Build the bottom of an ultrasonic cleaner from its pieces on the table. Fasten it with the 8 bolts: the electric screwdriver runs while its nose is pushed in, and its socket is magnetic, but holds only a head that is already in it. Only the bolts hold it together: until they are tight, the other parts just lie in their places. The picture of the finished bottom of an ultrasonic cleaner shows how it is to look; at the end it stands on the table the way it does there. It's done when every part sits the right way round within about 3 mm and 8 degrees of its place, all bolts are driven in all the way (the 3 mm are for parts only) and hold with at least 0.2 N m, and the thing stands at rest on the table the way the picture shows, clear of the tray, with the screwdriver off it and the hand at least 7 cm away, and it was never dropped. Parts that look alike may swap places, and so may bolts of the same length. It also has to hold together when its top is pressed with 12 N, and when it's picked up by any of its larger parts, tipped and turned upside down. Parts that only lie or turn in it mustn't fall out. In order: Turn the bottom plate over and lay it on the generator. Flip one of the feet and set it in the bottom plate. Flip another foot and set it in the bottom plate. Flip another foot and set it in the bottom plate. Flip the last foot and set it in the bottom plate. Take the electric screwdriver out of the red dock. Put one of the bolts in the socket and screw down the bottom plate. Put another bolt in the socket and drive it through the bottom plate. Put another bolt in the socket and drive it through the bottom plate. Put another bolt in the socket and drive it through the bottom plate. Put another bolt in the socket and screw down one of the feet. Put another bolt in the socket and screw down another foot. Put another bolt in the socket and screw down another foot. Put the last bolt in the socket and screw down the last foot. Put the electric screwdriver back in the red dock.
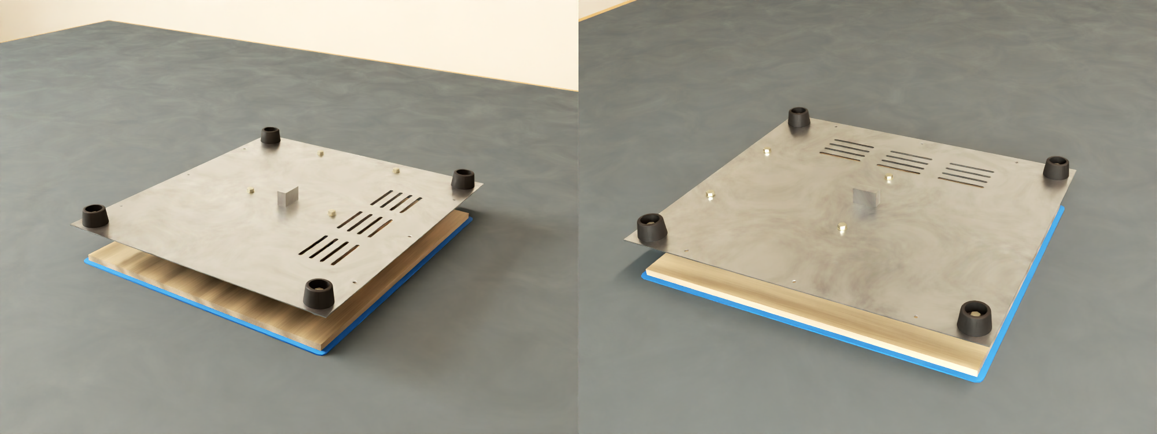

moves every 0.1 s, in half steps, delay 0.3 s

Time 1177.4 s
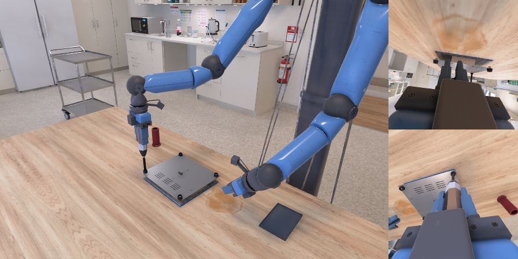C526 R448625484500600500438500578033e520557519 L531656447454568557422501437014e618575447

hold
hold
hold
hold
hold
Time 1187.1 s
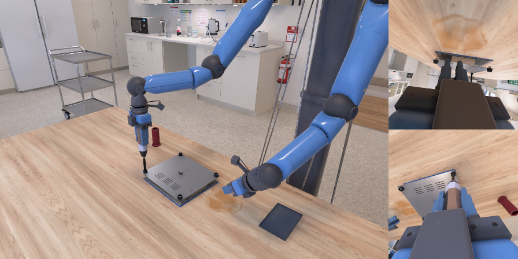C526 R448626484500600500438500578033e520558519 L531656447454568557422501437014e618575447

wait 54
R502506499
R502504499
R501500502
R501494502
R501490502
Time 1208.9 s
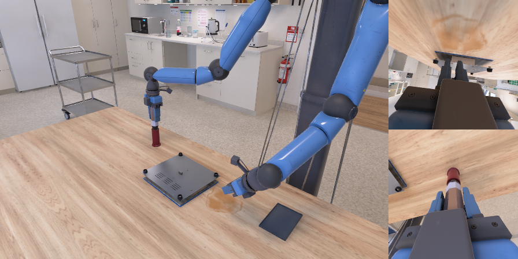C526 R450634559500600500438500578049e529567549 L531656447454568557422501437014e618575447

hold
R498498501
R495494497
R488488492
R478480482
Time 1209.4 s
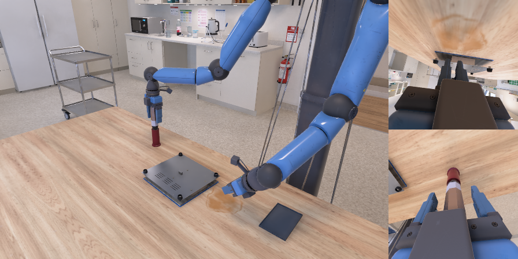C526 R450634559500600500438500578075e529567549 L531656447454568557422501437014e618575447

R467472473
R454466463
R443464456
R445466458
R454474463
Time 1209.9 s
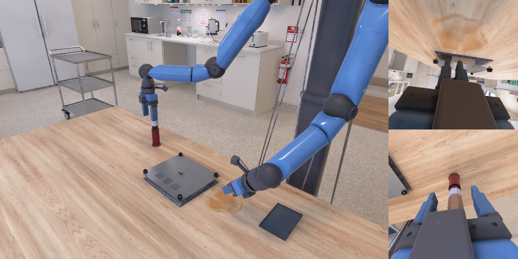C526 R444629554500600500438500578075e524565548 L531656447454568557422501437014e618575447

R466484471
R479492481
R490496490
hold
hold
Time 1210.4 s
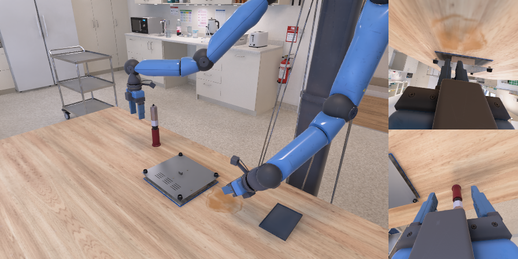C526 R431622544500600500438500578075e510554544 L531656447455568557422501437014e618575447

hold
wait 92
L503496497
L505490493498500501540
L510482490500500500540
L515476487500500500540
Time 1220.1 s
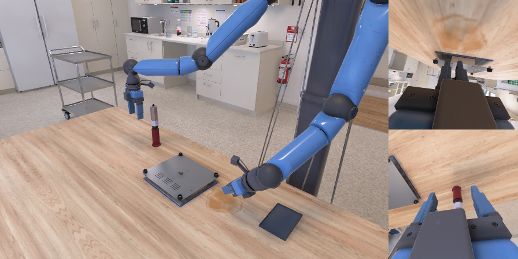C526 R431622544500600500438500578075e510554544 L531656447455568557422501437014e618575447

L516472485500500500540
L516470482500500500529
L515470480
L513474481
L508482488
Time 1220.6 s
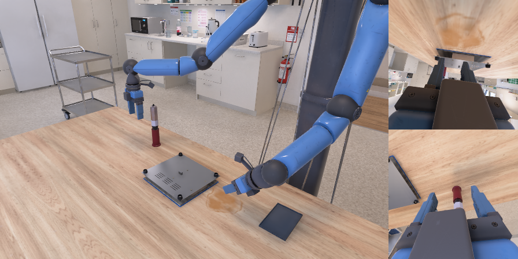C526 R431622544500600500438500578075e510554544 L534651444454568557422500437045e622576449

L503490495
hold
hold
hold
hold
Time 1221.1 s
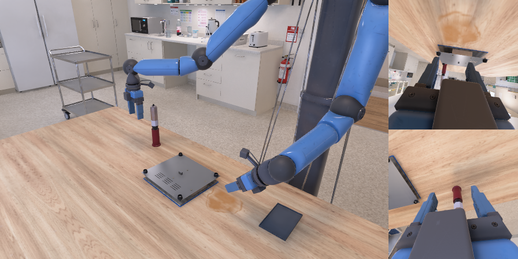C526 R431622544500600500438500578075e510554544 L537645440454568557422500437060e625576450

hold
hold
hold
hold
hold
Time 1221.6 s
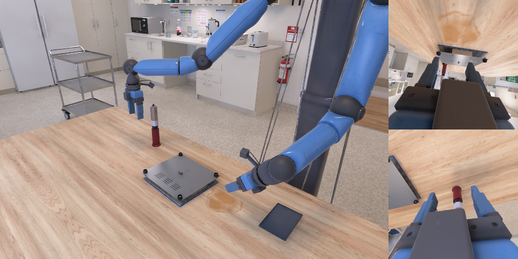C526 R431622544500600500438500578075e510554544 L537645440454568557422500437060e625576449

hold
hold
hold
hold
hold
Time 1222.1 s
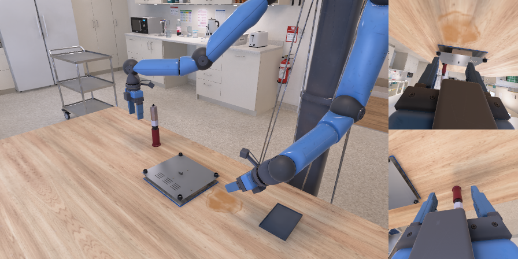C526 R431622544500600500438500578075e510554544 L537645440454568557422500437060e625576449

done
